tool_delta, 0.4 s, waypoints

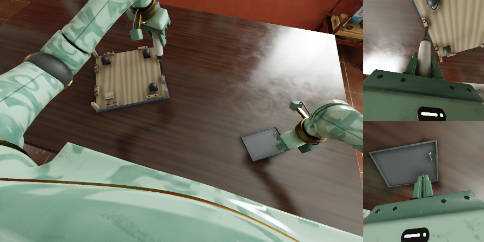R 349 530 161, 0 100 1, 93 0 36, 3. L -81 370 493, 14 95 28, -89 0 45, 30. Base. Camera 1320, 0 90 44, 100 0 0

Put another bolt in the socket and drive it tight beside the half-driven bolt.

R500500500500500500503 L502502500500500500470
